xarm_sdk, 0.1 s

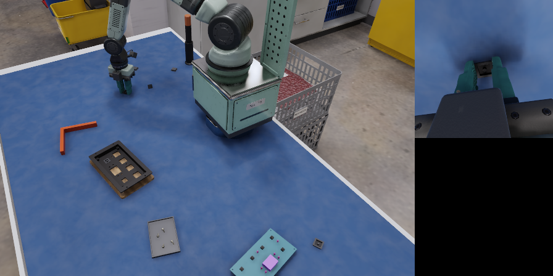R 285 -394 776, -1 0 -100, 66 -76 0, 25. Camera 574 795 1602, -37 -62 -69, -86 51 0
arm.set_servo_cartesian([285.0, -394.5, 776.0, -179.7, 0.2, 41.0])
arm.set_gripper_position(223)

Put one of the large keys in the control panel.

arm.set_servo_cartesian([285.7, -394.3, 780.5, -179.8, 0.2, 41.0])
arm.set_gripper_position(179)
